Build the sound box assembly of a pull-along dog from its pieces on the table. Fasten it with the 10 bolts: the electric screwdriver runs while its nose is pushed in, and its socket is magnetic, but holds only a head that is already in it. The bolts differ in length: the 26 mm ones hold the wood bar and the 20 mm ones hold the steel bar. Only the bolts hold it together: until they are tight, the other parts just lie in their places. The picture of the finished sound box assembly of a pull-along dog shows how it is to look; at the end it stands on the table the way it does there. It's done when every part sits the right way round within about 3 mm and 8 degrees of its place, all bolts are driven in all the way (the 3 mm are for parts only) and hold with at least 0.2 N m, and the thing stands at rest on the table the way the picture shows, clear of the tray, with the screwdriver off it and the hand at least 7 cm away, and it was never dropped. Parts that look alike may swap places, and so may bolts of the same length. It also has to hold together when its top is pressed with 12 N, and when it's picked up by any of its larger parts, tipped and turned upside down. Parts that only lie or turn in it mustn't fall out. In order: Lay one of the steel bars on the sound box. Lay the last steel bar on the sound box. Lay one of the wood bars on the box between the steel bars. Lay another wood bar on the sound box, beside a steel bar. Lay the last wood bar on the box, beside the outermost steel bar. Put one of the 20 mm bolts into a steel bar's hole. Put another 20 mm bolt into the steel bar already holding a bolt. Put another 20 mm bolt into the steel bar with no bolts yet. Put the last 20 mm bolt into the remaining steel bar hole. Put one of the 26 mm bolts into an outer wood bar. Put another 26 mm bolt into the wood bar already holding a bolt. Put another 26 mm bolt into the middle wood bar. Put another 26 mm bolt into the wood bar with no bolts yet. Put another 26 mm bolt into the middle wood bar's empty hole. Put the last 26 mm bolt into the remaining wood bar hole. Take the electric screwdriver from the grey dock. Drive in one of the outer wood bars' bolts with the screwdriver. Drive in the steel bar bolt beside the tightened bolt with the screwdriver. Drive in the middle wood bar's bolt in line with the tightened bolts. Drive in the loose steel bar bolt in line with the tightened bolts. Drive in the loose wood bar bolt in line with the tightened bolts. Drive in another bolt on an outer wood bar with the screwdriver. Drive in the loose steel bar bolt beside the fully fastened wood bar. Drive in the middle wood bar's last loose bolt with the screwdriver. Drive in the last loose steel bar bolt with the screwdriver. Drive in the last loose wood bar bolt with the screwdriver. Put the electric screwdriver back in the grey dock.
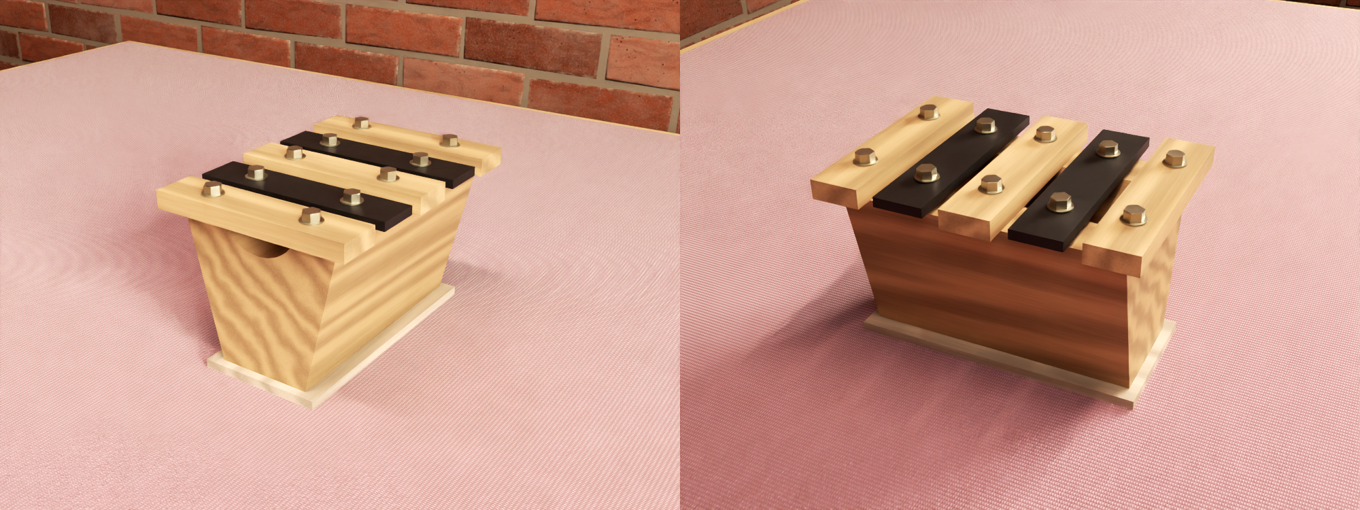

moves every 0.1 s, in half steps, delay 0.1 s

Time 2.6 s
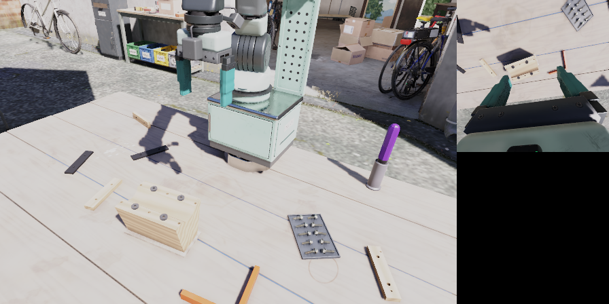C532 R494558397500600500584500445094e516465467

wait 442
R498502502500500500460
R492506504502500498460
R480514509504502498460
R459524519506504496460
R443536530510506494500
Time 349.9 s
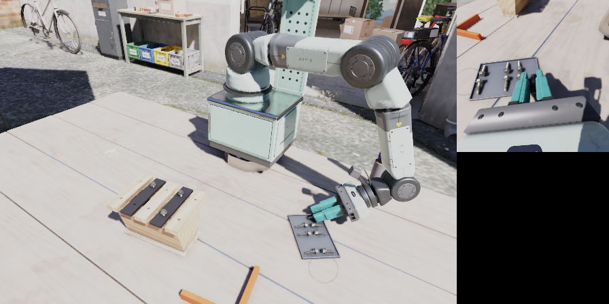C532 R567645402413549500494490599014e586543421

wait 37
R500498500
R500494500
R500486498
R496474498500500498500
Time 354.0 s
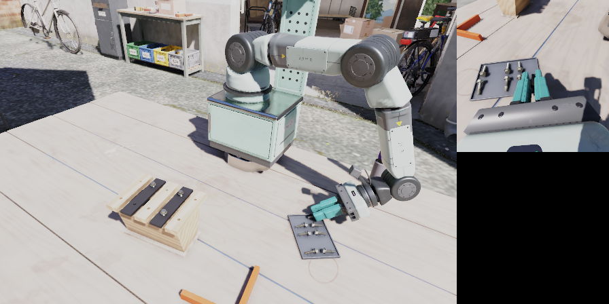C532 R567644402413549500494490599013e586543421

R490464498500502496500
R476458491500504492500
R459456480501508486500
R439460470501512476500
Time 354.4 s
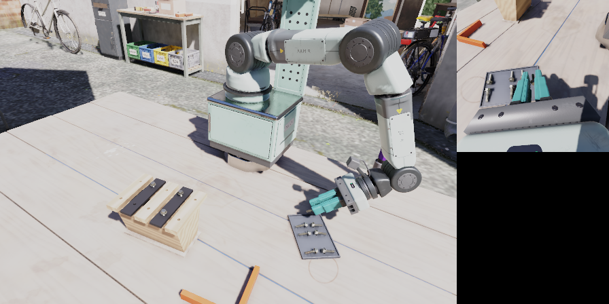C532 R564637401415553501495490599013e583535420

R421462463499514470500
R411464461499514468500
R407462461497516466500
R405464465497516466500
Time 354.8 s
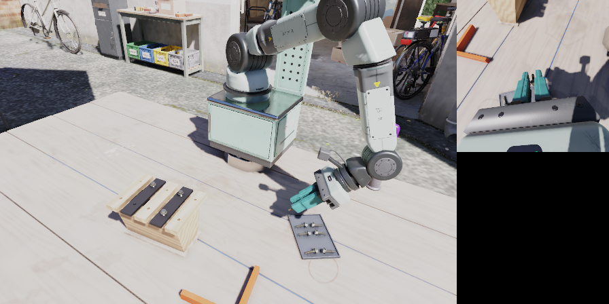C532 R547629394429570508503491600013e566517414

R407468471497516468500
R405470473495516468500
R405470475495516468500
R405468477493514468500
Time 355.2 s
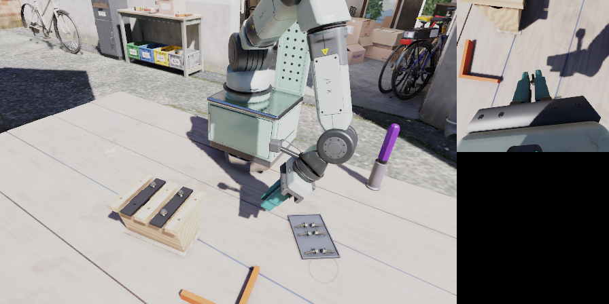C532 R528622388449585513513493599013e542502413

R401468476493514468500
R399470478493514468500
R399472482493514468500
R401470484491514470500
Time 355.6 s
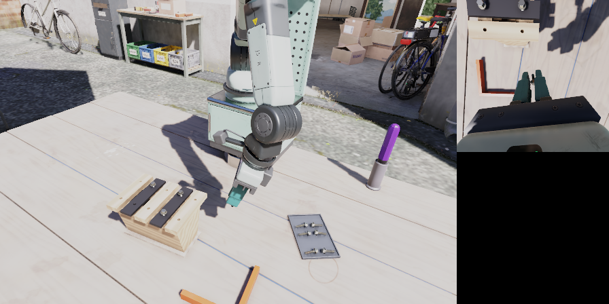C532 R507616384471595512521494597013e518492419

R398470486489514470500
R398472490489514470500
R400476494489514470500
R394480498489514470500
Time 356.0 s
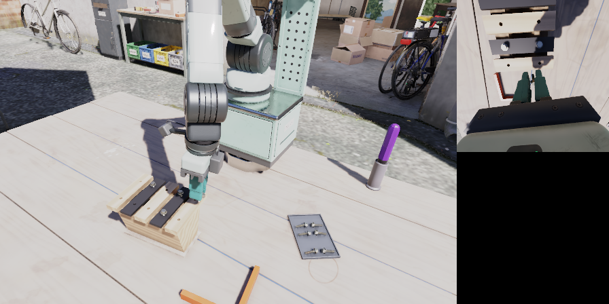C532 R486610381493600506530496595013e494489428

R396490502487512470500
R394502508487514470500
R400514510487514472500
R406522509487512474500
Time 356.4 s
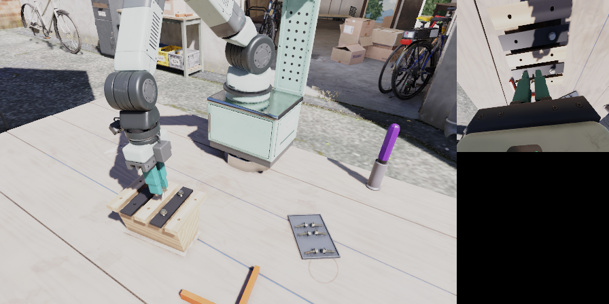C532 R465608383515599497538497592013e472493440

R424526507489508480500
R446528504493506486500
R470524501496504492500
R486518499498502496500
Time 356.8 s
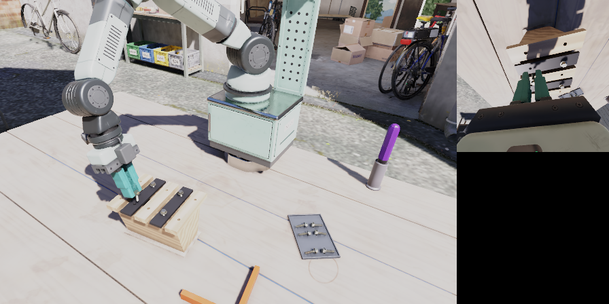C532 R451614384528595489543498590013e456503449

R494508502
R498504500
hold
hold
hold
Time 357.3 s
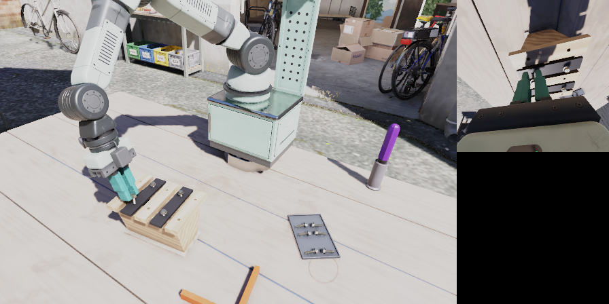C532 R449615384528595488544498590013e453506449

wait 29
R498502500498500500500
R496504500496500502500
R496506500
R498506500
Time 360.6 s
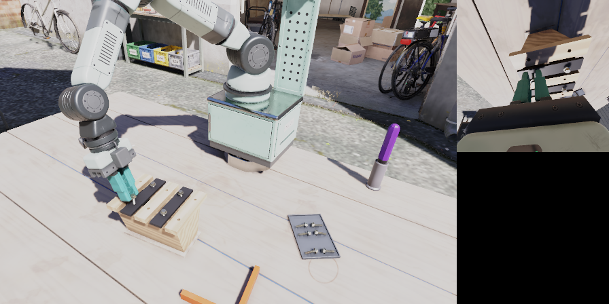C532 R449616384528595487544500590013e453506450

R500508502
R500512502
R500500502
hold
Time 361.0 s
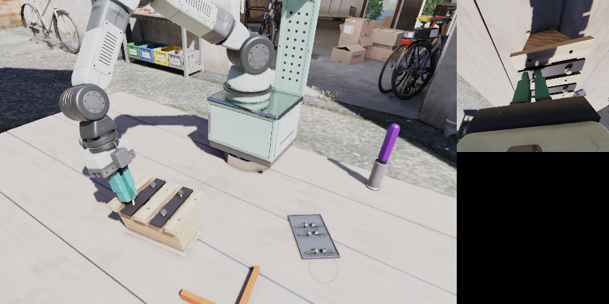C532 R449616384528595486544500590014e453507450

hold
hold
hold
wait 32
R500500500498500502500
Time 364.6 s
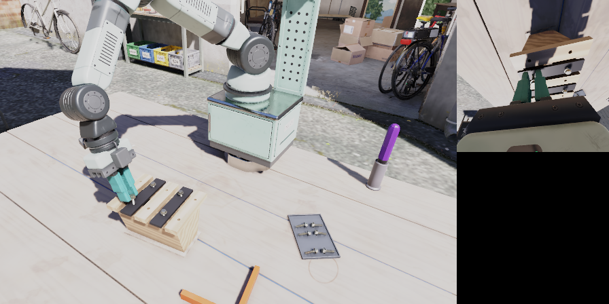C532 R449616384527595487544500590013e453506450

R500502500496500504500
R500506500496500504500
R500508500
R500500500500500500500
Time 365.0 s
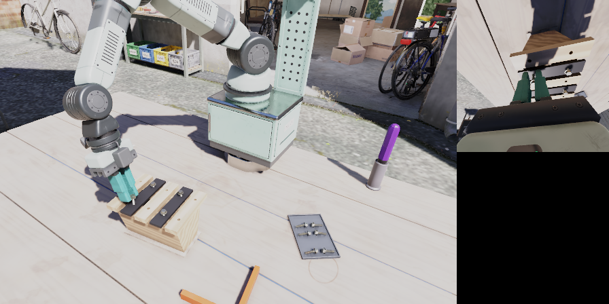C532 R449616384526595485544503590014e453506450

hold
hold
hold
hold
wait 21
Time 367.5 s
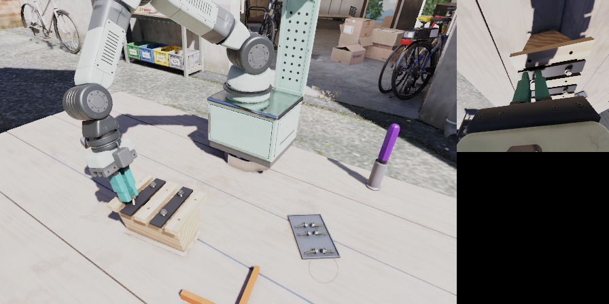C532 R449616384526595485544502590014e453506450

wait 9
R500500498496500500500
R500502498494500500500
R500504500
R500508502
R500514502
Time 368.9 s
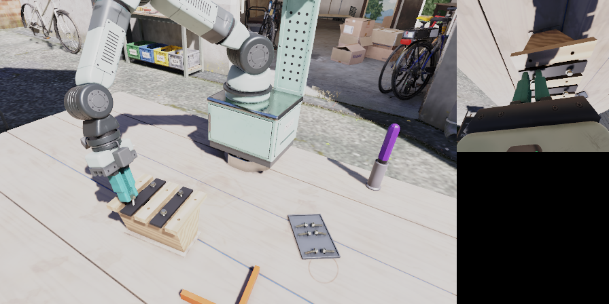C532 R449616384526595482544505590014e453506451

R500500500
hold
hold
hold
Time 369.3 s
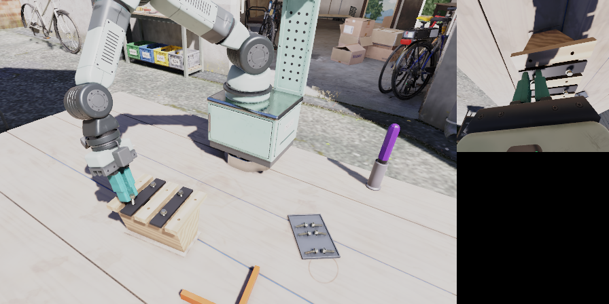C532 R449616384526595482544505590014e453506452

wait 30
R500502502
hold
R498506502
R500508502
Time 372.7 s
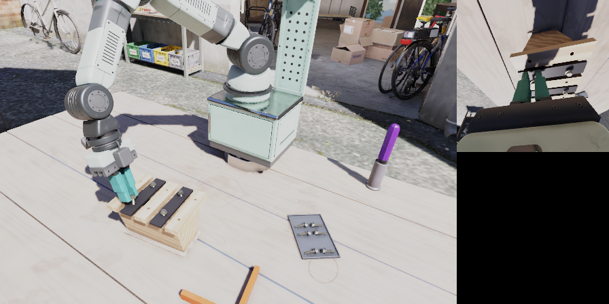C532 R449617384526595482544505590014e453506451

R500500500
hold
hold
hold
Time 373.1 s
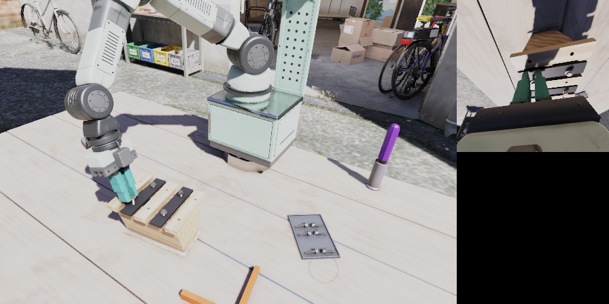C532 R449617384526595482544505590014e452506452

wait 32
R498500500498500502500
hold
R500504502
R500508502
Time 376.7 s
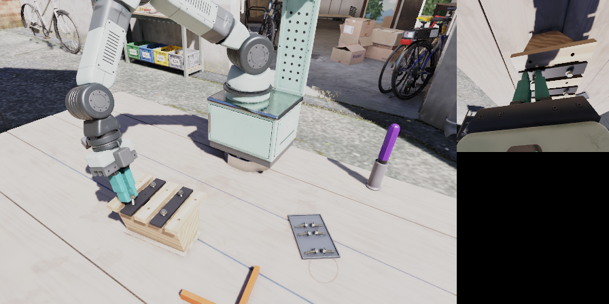C532 R449617384525595481544506590014e453506452

R500512502
R500500500
hold
hold
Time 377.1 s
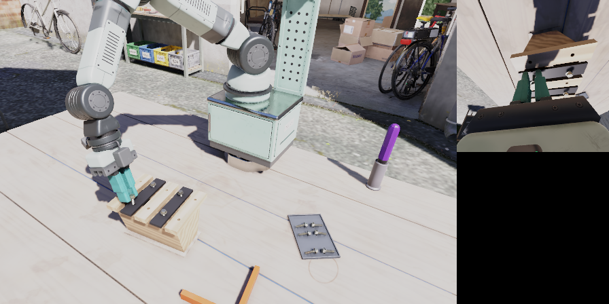C532 R449617384525595481544506590014e452506452

hold
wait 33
R500500500498500500500
R500502500
R500504502
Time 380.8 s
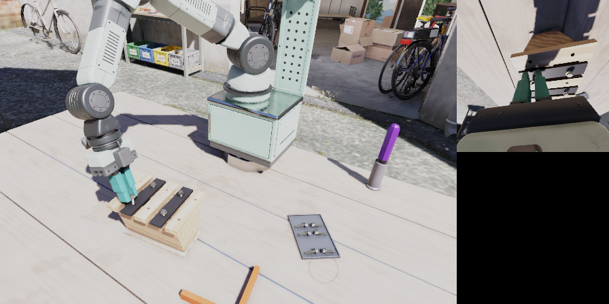C532 R449617384525595481544507590014e452506452

R500508502
R500510502
R500500500
hold
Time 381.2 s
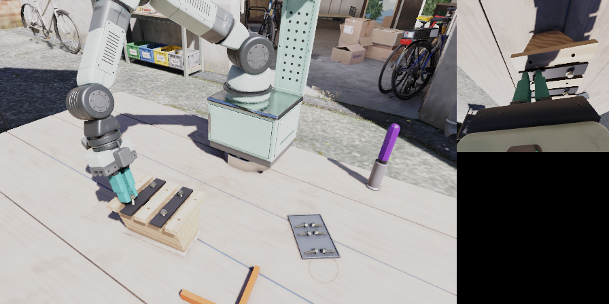C532 R449617384525595480544507590014e452506452

R500500500500500500500
hold
hold
hold
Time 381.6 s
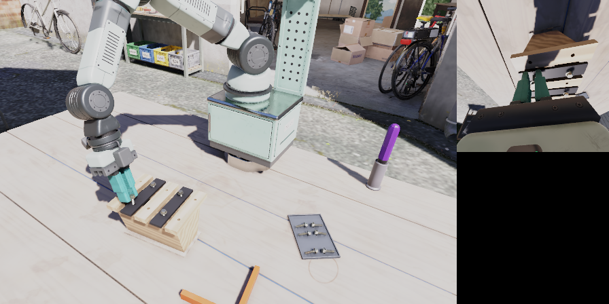C532 R449617384525595480544507590014e452506452

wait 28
R500500500498500502500
R502500500
R502502500
R502506500
R500510502
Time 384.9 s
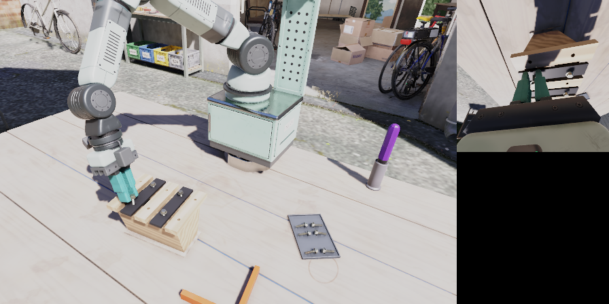C532 R449617384524595479544508590014e452505453

R500500500
hold
hold
hold
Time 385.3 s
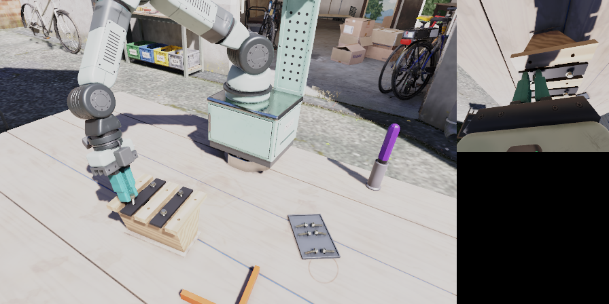C532 R449617384525595479544508590014e452505453

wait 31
R500498500498500500500
R500498498496500502500
R500500498
R500504500
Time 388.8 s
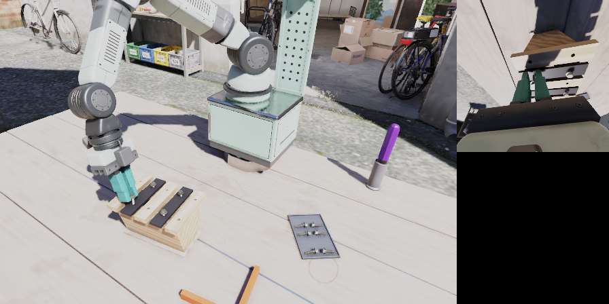C532 R449617384524595478544509589014e452505453

R500506500
R500508502
R500500500
hold
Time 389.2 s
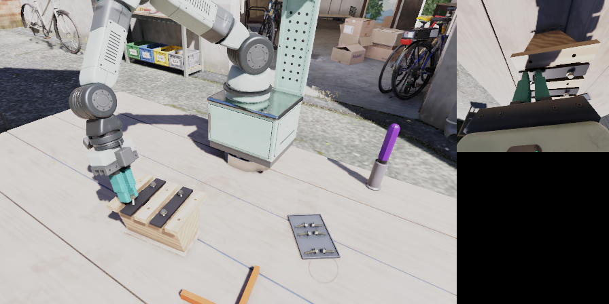C532 R449617384524594478544510589014e452505453

hold
hold
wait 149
R500500500502500498500
R500500500504500496500
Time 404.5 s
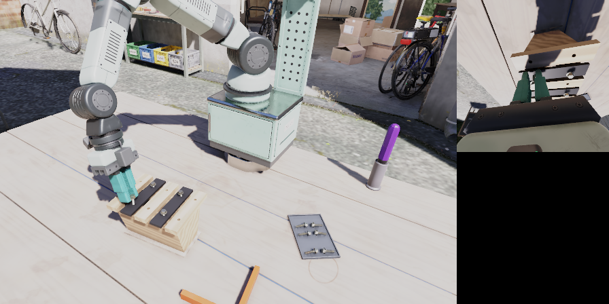C532 R449617384524595478544510589014e452505453

R500498498508500494500
R500496500508500492500
R502498500506500494500
R502500502
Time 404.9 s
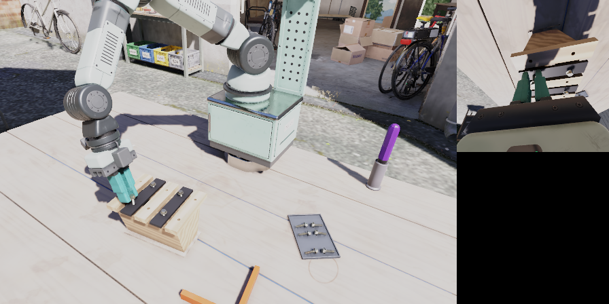C532 R449617384527594482544504590014e452507452

hold
hold
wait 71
R502502502
R502504502
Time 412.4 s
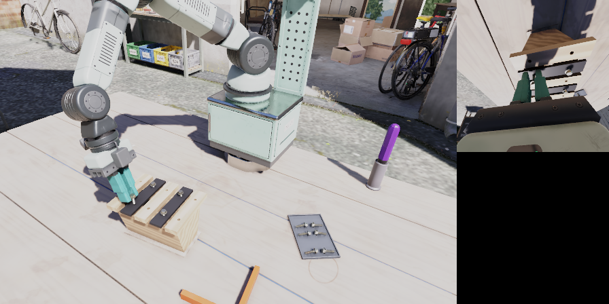C532 R449617384528594483544503590014e452507452

R500506500
R500506500
R500506500
R500506500
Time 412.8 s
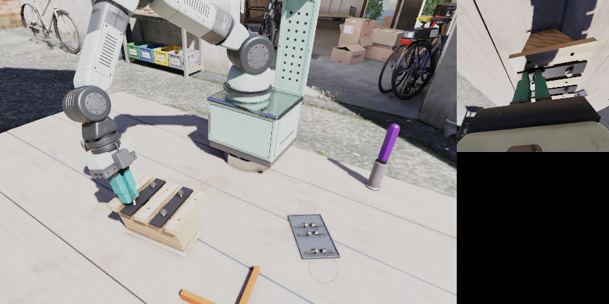C532 R449618384528594483544503590014e451507452

R500508500
R500506500
hold
hold
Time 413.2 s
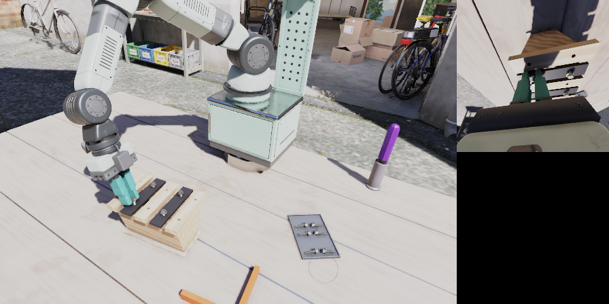C532 R449619384528594483544503590014e451508451

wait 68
R500500500500500500515
R500500500500500500504
hold
hold
hold
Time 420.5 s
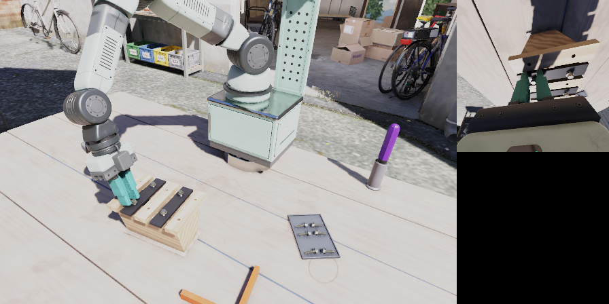C532 R449619384528594483544503590018e451508451

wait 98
R500496500
R500490500
R502478500500500502500
R510470500502500504500
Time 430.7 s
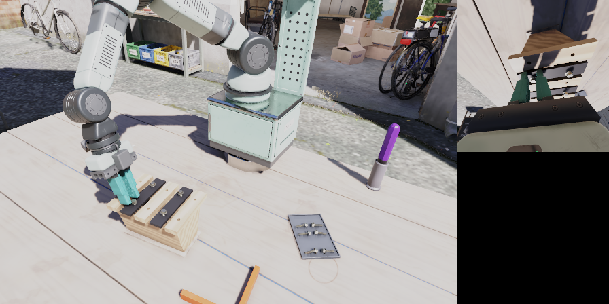C532 R449617384528594483544503590018e452507452

R524466499504498508500
R542470498507494514500
R564480500511490522500
R584490501513488526500
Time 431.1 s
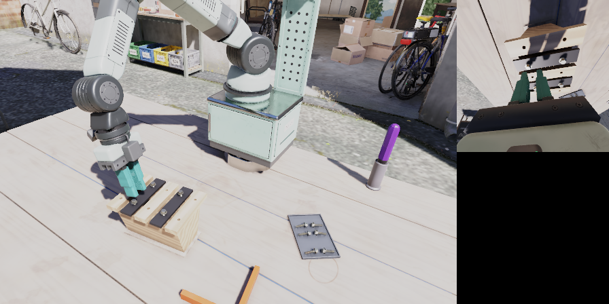C532 R455611384521597487541503591018e458500450

R598498500513488530500
R602502498513488534500
R602504500513486534500
R606508502511486534500
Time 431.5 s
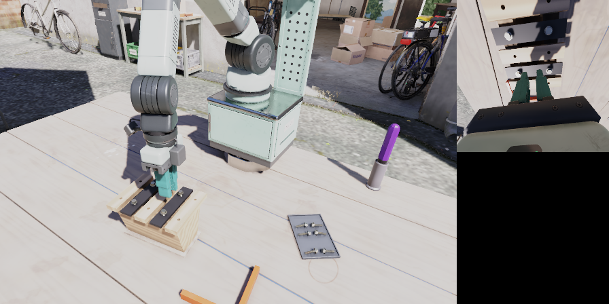C532 R476611383500600498533502595018e479490437

R600516506511488534500
R602522506509486536500
R600530506509486536500
R600534508509488534500
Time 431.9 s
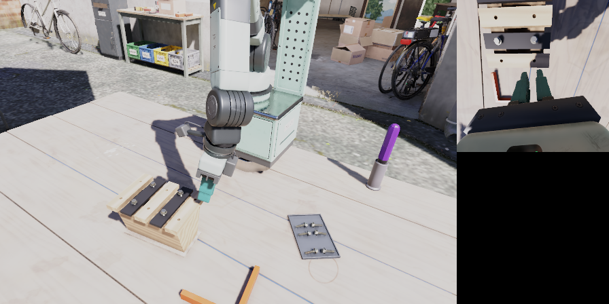C532 R496615384475597504523502597018e507487425

R598534506507488534500
R602536506507486534500
R598538504505488534500
R594536505503488534500
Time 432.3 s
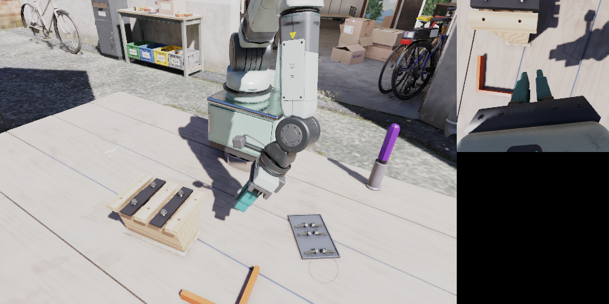C532 R516622385452588506514501599018e534496417

R596536507503486536500
R594534507503486536500
R594534507503488534500
R594536509501488534500
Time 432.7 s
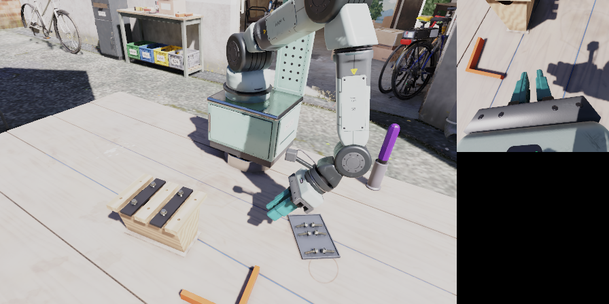C532 R536629386431572503504501600018e558510414

R592540509501488534500
R588542507499488530500
R566538504499490524500
R544532504499492516500
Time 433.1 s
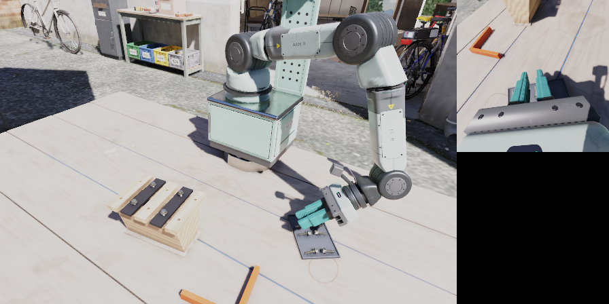C532 R555637387417555497496500600018e578530417

R524522503500496510500
R512512500500498504500
hold
hold
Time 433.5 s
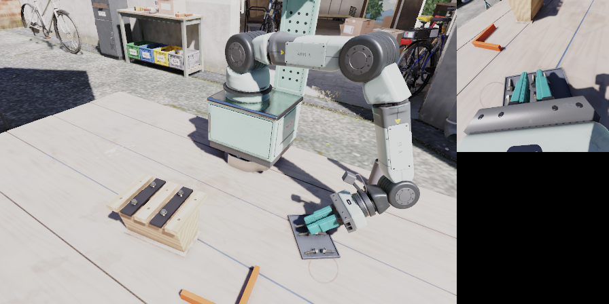C532 R559641388413550494493500600018e584540419

hold
hold
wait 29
R498504500
R498508498
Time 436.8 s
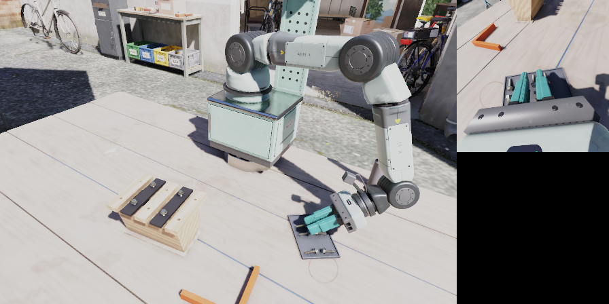C532 R559641388413550494493500600018e584540419

R498514498
R500516498
R500516500
R500512500
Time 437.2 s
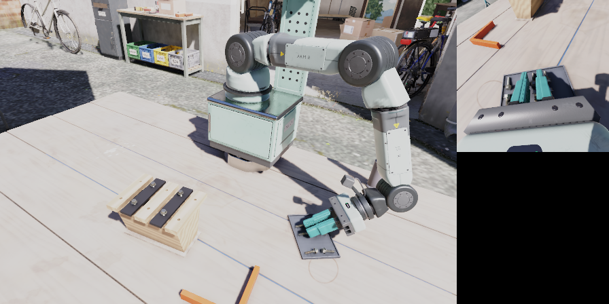C532 R559644387413550494493500600018e584542419

hold
hold
R500500500500500500482
hold
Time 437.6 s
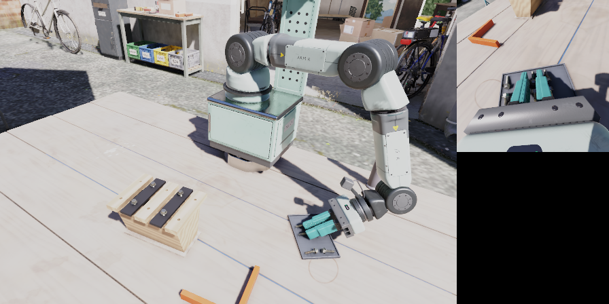C532 R559645387413550494493500600018e584544418

hold
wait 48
R500498500
R500494500
R500488500
